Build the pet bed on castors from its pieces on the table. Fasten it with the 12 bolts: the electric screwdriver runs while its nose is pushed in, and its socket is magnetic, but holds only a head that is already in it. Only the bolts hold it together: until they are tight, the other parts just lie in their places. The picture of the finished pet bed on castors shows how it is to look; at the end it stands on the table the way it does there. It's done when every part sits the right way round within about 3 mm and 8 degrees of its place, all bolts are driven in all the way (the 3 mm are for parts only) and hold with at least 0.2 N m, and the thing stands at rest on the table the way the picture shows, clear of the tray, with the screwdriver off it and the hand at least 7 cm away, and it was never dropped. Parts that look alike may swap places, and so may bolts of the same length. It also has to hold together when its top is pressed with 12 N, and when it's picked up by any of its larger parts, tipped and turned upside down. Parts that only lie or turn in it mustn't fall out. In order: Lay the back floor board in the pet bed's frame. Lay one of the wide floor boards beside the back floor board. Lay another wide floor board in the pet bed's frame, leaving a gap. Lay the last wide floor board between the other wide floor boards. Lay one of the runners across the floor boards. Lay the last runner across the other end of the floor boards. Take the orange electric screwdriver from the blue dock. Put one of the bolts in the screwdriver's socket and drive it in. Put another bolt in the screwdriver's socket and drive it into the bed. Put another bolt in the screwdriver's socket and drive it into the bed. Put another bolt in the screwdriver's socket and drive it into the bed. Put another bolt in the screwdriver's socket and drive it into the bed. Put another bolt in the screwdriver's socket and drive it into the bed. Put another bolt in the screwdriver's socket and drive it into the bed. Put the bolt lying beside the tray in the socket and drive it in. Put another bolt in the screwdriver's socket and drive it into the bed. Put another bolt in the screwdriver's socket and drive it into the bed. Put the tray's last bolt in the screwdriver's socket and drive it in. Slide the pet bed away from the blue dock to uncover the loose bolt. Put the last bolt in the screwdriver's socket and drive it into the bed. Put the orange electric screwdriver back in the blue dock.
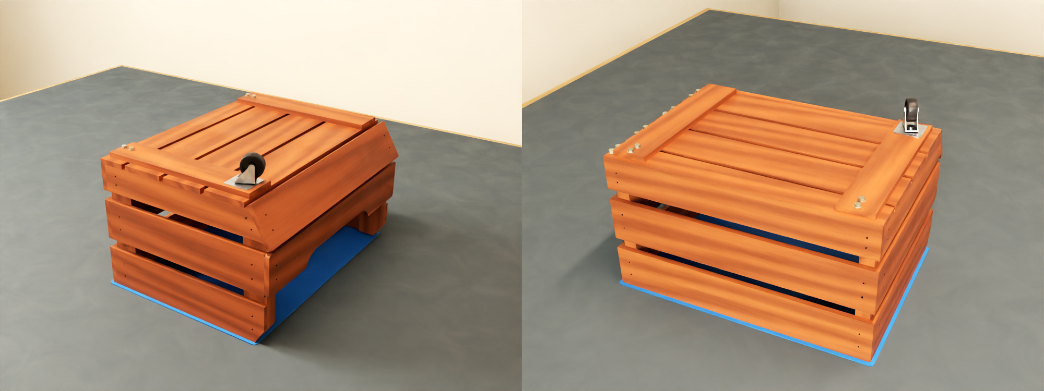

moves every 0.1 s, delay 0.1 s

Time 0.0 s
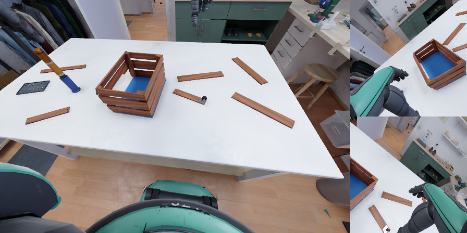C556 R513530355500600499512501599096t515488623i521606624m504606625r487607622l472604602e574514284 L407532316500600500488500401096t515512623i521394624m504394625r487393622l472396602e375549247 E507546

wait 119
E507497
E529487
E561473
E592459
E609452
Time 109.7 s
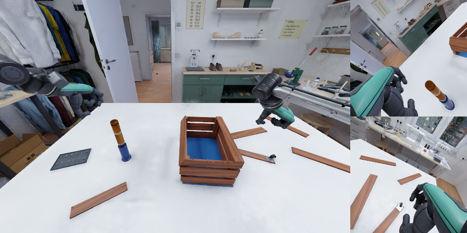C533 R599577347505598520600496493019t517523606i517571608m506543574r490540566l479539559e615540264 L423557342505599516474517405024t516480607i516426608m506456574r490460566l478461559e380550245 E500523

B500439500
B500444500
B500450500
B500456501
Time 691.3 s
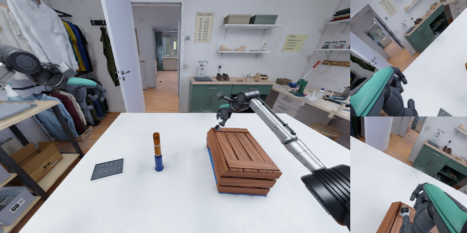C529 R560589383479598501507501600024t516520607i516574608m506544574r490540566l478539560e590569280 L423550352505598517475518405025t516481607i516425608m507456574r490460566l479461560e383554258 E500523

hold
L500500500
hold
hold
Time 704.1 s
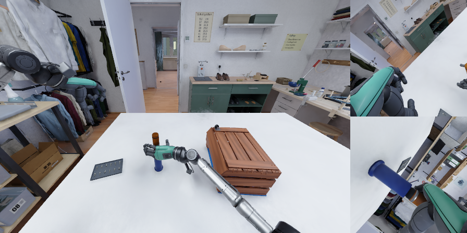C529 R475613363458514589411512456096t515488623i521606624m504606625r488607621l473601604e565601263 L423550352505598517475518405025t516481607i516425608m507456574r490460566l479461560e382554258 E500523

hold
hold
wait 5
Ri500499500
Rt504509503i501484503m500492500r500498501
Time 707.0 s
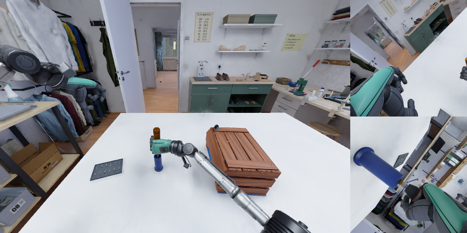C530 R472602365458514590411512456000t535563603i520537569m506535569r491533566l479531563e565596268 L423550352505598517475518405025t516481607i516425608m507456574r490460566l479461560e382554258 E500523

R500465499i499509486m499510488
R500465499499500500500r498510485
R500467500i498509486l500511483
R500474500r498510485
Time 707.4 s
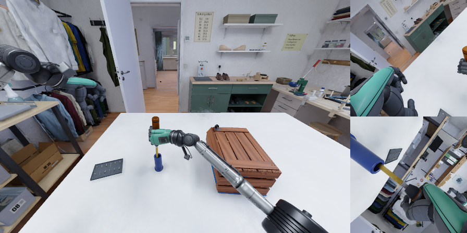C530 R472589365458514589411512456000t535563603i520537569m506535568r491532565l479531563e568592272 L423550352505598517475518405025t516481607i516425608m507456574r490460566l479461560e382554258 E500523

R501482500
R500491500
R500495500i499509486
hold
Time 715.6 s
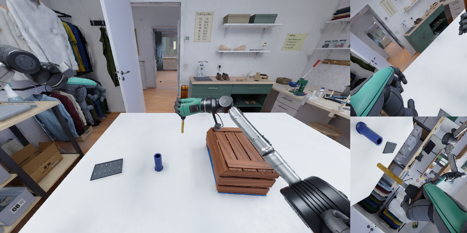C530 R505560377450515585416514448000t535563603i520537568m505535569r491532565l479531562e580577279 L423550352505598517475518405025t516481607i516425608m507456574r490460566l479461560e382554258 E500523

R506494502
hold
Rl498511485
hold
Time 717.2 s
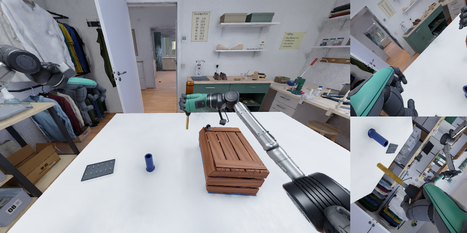C530 R507558378450514586416514448000t535563603i520537568m505535569r491532565l478530562e578576279 L423549352504598517475518405025t516481607i516425608m507456574r490460566l479461560e380554258 E500523

hold
hold
hold
hold
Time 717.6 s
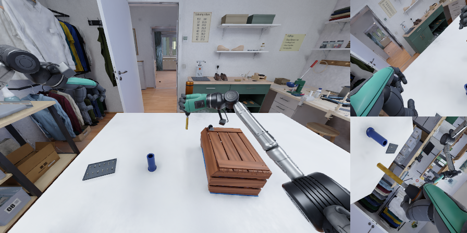C530 R507558378450514586416515448000t535563603i520537568m505535569r491532565l478530562e580576280 L423550352505598517475518405025t516481607i516425608m507456574r490460566l479461560e382554258 E500523

hold
hold
hold
hold
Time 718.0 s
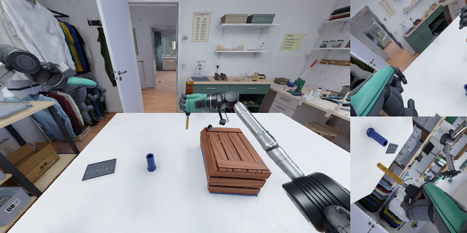C530 R507558378450515585416515448000t535563603i520537568m505535569r491532565l478530562e581576280 L423550352505598517475518405025t516481607i516425608m507456574r490460566l479461560e383554258 E500523

hold
hold
hold
R500505500e494511501 L500506500e502510503
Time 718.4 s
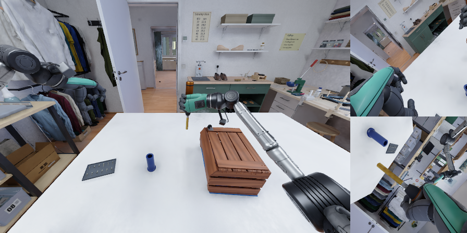C530 R507558378450514586416515448000t535563603i520537568m505535569r491532565l478530562e580576280 L423550352505598517475518405025t516481607i516425608m507456574r490460566l479461560e382554258 E500523

R500515500e488525502 L500515501e504523507
R499525501498500500500e487537503 L500524501499500500500e505535510
R500525502e491538505 L500526501e504538511
R500523501e494537506 L500524500e503537511
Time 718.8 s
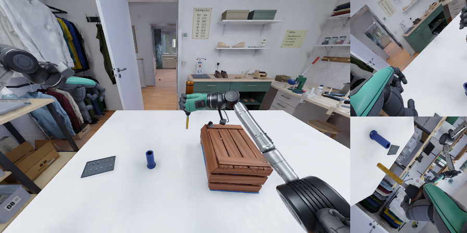C531 R507559375450515585416514448000t535563603i520537568m505535569r491532565l478530562e576583278 L423550349505598517475517405025t516481607i516425608m507456574r490460566l479461560e384560258 E500523

R500515499e496530505 L500516499e503530510
R500504497501500499500r498511487 L501506497e503519508
R500496497 L500499497501500500500
hold
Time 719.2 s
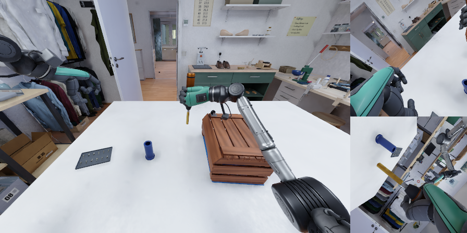C533 R507554370450514585416515448000t535563603i520537568m505535569r491532565l478530562e575581274 L423547344505598517475517405025t516481607i516425608m507456574r490460566l479461560e385558256 E500523

hold
R500501499
hold
hold
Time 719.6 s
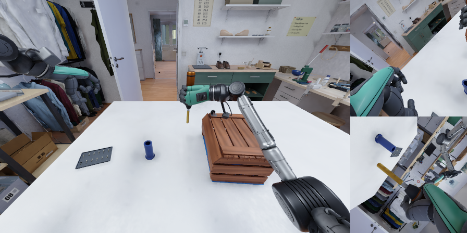C533 R507555371450514586416515448000t535563603i520537568m505535569r491532565l478530562e575581275 L423547345505598517475518405025t516481607i516425608m507456574r490460566l479461560e385559257 E500523

hold
hold
L500499499
hold
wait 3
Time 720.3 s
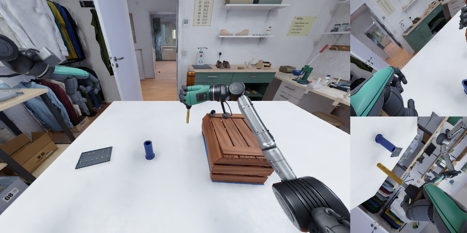C533 R507555371450514586416515448000t535563603i520537568m505535569r491532565l478530562e575581275 L423547345505598517475518405025t516481607i516425608m507456574r490460566l479461560e385559257 E500523

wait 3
L500501499500499500500
L499504499498496500500
L497508498495491499500i500501500
L495515496492485498500t500498500i500503499r500500499l500500499
L493521495489479498500t500495499i501506498m500500497r500500497l500500497
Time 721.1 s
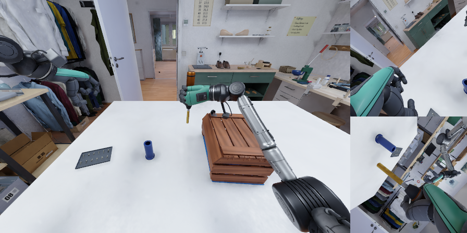C533 R507555371450514586416515448000t535563603i520537568m505535569r491532565l478530562e575581275 L421550344505599511488512401024t516480607i516426608m507456574r490460566l479461560e385559257 E500523

Rr499511487 L491525495488476498500t500493498i501507497l501500497
L490526495487475498500t501496499i501504499m500500497r500500497
L490527494487475498500t500502501i499497502m500500503r500500502l500500502
Rl499511486 L490526494487475498500t500503501i499496502r500500502l500500502
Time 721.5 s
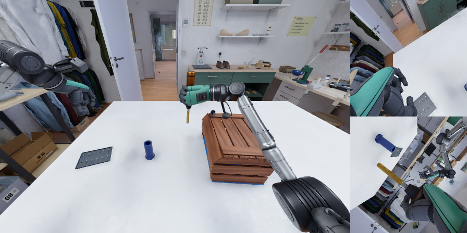C533 R507555371450514586416515448000t535563603i520537568m505535569r491532565l478530562e575581275 L418561341507600495523493403016t517475606i517432606m507456571r490460563l479461557e386560258 E500523

L490525494488475498500
L489525494489475499500r500500502l500500501e499495501
L486524493492474500500e494489496
L482521493495473502500
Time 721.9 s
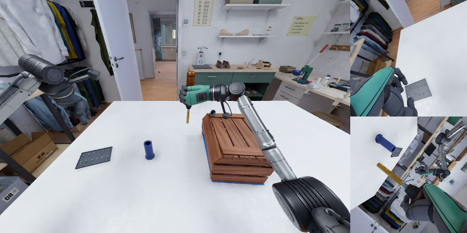C533 R507555371450514586416515448000t535563603i520537568m505535569r491532565l478531562e575581275 L413572338513598484556479420020t516478606i517428608m507456574r490460566l479461559e386559258 E500523

L482519493498472504500t500497499i500503499m500500499r500500499e496496496
L482520494499472505500t501495499i501505498m500500497r500500497l500500497e496495497
L481519495499472505500t501492498i501508497
Rl499511485 L480519494499472505500t501494499i501506499m500500497r500500497l501500497e499499500
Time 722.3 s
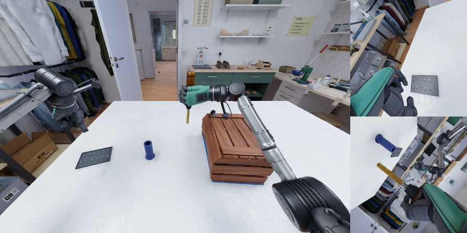C533 R507555371450514586416515448000t535563603i520537568m505535569r491532565l478531562e575581275 L405581336514598487584481450013t517473605i518433606m507456572r490460564l479461557e384558257 E500523

Rr498510486 L480519494501473506500t501495499i501505499m500500497r500500497l501499498
L480518494502473507500t500503502i499496503m500500503r500500503l500500503e498495498
L480518494504474508500r499499503l499500503e497492497
Ri501508486 L479517494507474509500t499504502i499497502e495491496
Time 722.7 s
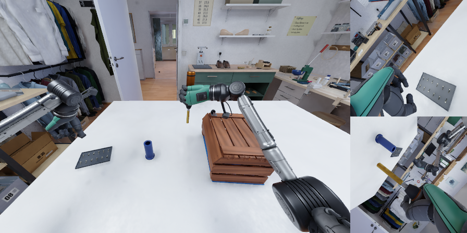C533 R507555371450514586416515448000t535563603i520537568m505535569r491532565l478531562e575581275 L396589334508599494599491486012t517472606i517433607m507456573r490460565l479461558e383556256 E500523

L479519493508475509500r500500501l500500501e496495497
L480519493508475510500t500499500e497495498
L482519491509476511500t500497499i500503499m500500499e498493499
L485520488509477512500t501493497i501506497m500500497r500500498l500500498e499492500
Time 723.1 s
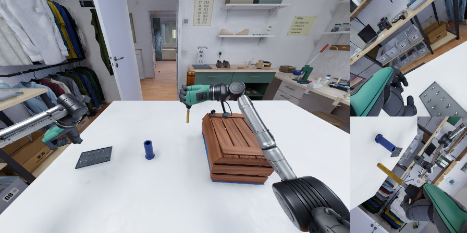C533 R507554370450514586416515448000t535563603i520537568m505535569r491532565l478530562e575581275 L387597331494600507598505521012t517472606i517434608m507456574r490460566l479461559e382553255 E500523

Ri500509486 L493522487508481511500t501487495i502512495r500500497e500494502
L504525488507486509500t501488495i502511495m500500497l501500497e502497505
L518528491506494504500t502485494i503513494m500500497r500500497l501499498
L528527497504500499500t501490497i501509497m500500497r500500497l501499498
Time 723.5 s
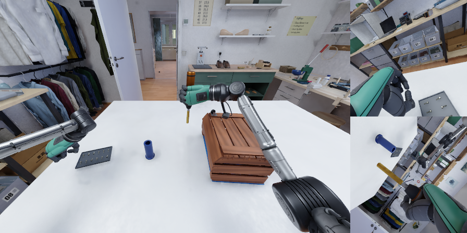C533 R507554370450514586416515448000t535563603i520537568m505535569r491532565l478530562e575581275 L388607327479597515590513541000t518459601i520446602m507456570r490460563l479460556e383552256 E500523

L534526502503506494500t501494498i500506499m500500497l500500498
Ri499509486l498511485 L534522507503509491500t500496499i499505500m500500497r500500497l500500498
L527517506503508492500t500507503i499495504m499500506r500500505l500501505
Rr499511486 L518511503502505494500l500501505e502501502
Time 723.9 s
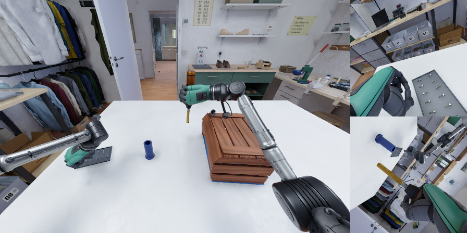C533 R507554370450514586416515448000t535563603i520537568m505535569r491532565l478530562e575581275 L401617329490597521594503533000t518459604i519447605m507456568r490460561l479460555e385556258 E500523

L509505501
L503500501500501498500m500500502
Rl499511485
hold
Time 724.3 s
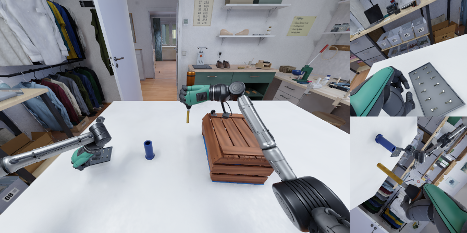C533 R507555371450514586416515448000t535563603i520537568m505535569r491532565l478530562e575581275 L404618330494598521595499531001t518465606i519442608m506456574r490460566l479461559e385556259 E500523

hold
hold
hold
hold
hold
Ri500509486 L500500499
hold
hold
hold
hold
hold
Rl499511485
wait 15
Rr498511487
hold
hold
hold
hold
hold
hold
Rl499511484
hold
hold
hold
hold
Ri501509486
hold
Rl499511485
hold
hold
Ri500509486
hold
hold
hold
hold
hold
hold
hold
hold
Ri499509486
hold
hold
hold
hold
hold
Rr499511486
hold
hold
hold
hold
hold
hold
Ri500509487
hold
L500498500
L500497499
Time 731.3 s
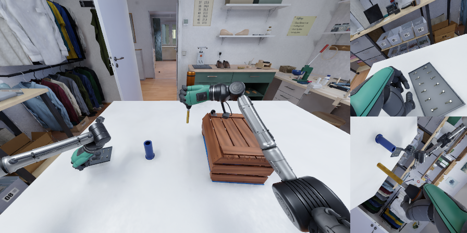C533 R507554371450514586416515448000t535563603i520537568m505535569r491532565l478530562e575581275 L404618330494598521595499531001t518465606i519442608m506456574r490460566l479461559e385556258 E500523

Rl499511486 L501495500500502501500
L502494502500505502500
L502497504500510504500
L500503505500517506500
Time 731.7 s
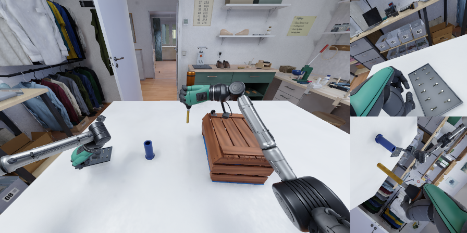C533 R507554371450514586416515448000t535563603i520537568m505535569r491532565l478531562e575581275 L404617331493597522597502524001t518465606i519442608m506456574r490460566l479461559e385556258 E500523

L497508505499520507500
L494511503499518506500
L493511501499512505500
L495509499500506503500
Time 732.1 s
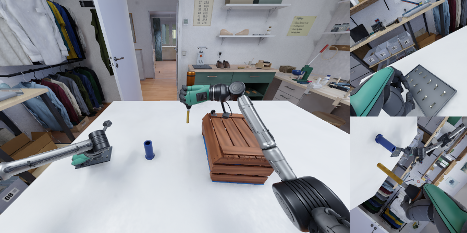C533 R507554371450514586416515448000t535563603i520537568m505535569r491532565l478531562e575581275 L402621332490597522599511500001t518465606i519442608m506456574r490460566l479461559e383556256 E500523

L499505499
L500502500
hold
hold
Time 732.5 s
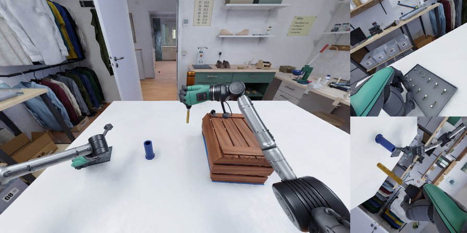C533 R507554371450514586416515448000t535563603i520537568m505535569r491532565l478530562e575581275 L402622332489597523599512498001t518465606i519442608m506456574r490460566l479461559e383556256 E500523

Rr498510486
hold
hold
hold
hold
hold
hold
Ri501509486l498511485
hold
hold
hold
hold
Rm499511491r499511487l499511485
Ri500509486
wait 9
Ri499509486
Rm499511490l499511485
Rr498510487
hold
hold
hold
hold
hold
Ri500509486
hold
hold
hold
L500501501
L501503505500499500500
Rm500511490 L501506509500497500500i500499500
L501507511500497500500
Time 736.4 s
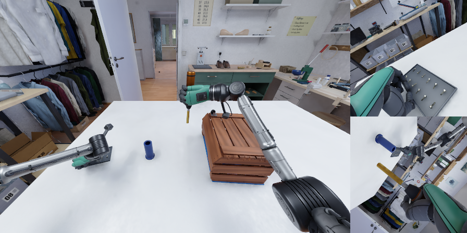C533 R507554371450514586416515448000t535563603i520537568m505535569r491532565l478530562e575581275 L402623334489597523599512499001t518465606i519442608m506456574r490460566l479461559e385557258 E500523

L500507508500498500500
L500506504500499500500
L500505501
Rm499511490 L500505500
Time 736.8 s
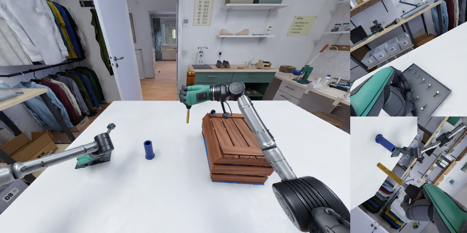C533 R507554371450514586416515448000t535563603i520537568m506535569r491532565l478530562e575581275 L402626337488597522599512502001t518465606i519441608m506456574r490460566l479461559e387559260 E500523

hold
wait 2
Rr499511487
hold
hold
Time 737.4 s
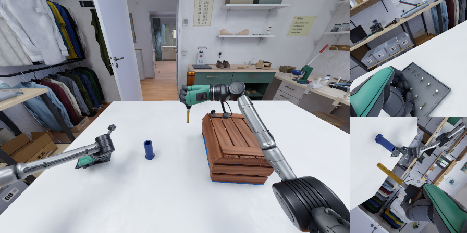C533 R507554371450514586416515448000t535563603i520537568m506535569r491532565l478530562e575581275 L402628337488597522599512502001t518465606i519441608m506456574r490460566l479461559e387559260 E500523

hold
Ri501509486
L500500499
hold
L500501500
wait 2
Lt499500501
Ri500509486
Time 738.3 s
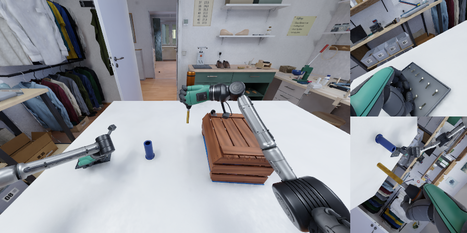C533 R507554371450514586416515448000t535563603i520537568m506535569r491532565l478530562e575581275 L402628337488597522599512502001t518465606i519441608m506456574r490460566l479461559e387560260 E500523

Rm499511490 Lt499501501
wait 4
Rm498511491 Lt499500500i500501500
Lt499496500i500505500
Ri499509486
L500500499t500497500i501505500
Rm499511490 Lt500498500i501505500
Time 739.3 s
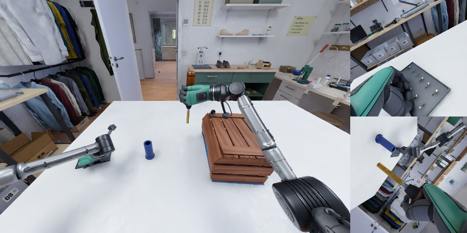C533 R507554371450514586416515448000t535563603i520537568m505535569r491532565l478530562e575581275 L402628337488597522599512502000t518461606i519445608m506457574r490460566l479461559e387560260 E500523

Lt500498500
Rr498510486 Lt500497500
Lt500501500i500501499
Rm500511490 Lt500498498i500503497m500500499r500500499l500500499
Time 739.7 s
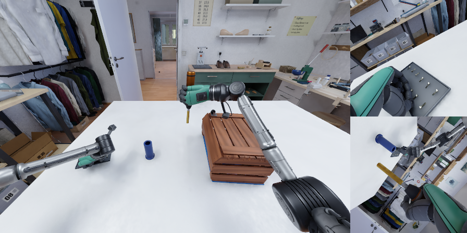C533 R507554371450514586416515448000t535563603i520537568m505535569r491532565l478530562e575581275 L402628337488597522599512502000t518460607i519447609m506457574r490460566l479461559e387560260 E500523

Ri500509486 Lt500497498i500504497m500500497r500500497l501500497
hold
Li501504498m500500497r500500497
Lm500500497r500500497l500500498
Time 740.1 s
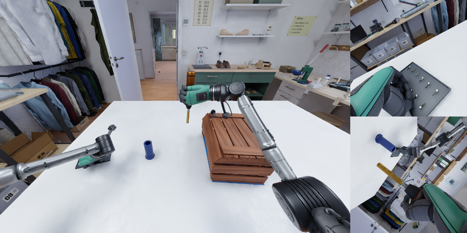C533 R507554371450514586416515448000t535563603i520537568m506535569r491532565l478530562e575581275 L402628337488597522599512502000t518461606i519448608m506456571r490460563l479461557e387560260 E500523

Lm500500497l500500498
L500500500m500500497r500500497l500500498
Lm500500497l500499498
Lm500500497r500499498
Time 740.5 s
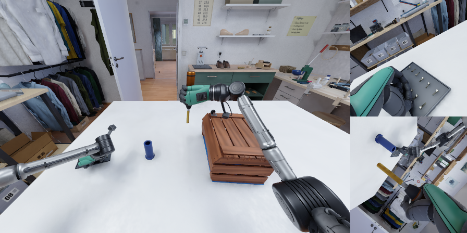C533 R507554371450514586416515448000t535563603i520537568m506535569r491532565l478530562e575581275 L402628337488597522599512502000t518461606i519448608m506456568r491460560l479461554e387560260 E500523

Lm500499498
Lm500499498l500499499
Lr499499499e506539484
Ll500499499
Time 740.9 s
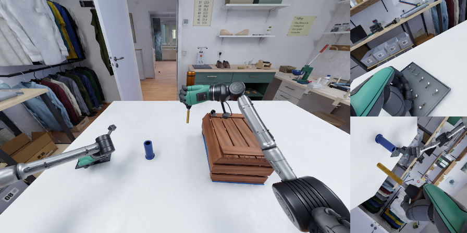C533 R507555371450514586416515448000t535563603i520537568m506535569r491532565l478530562e575581275 L403628338489597523599511501000t518461606i519448608m506455564r490459558l479459553e388563259 E500523

Ri501509486r499511487 Lr499499499
hold
hold
hold
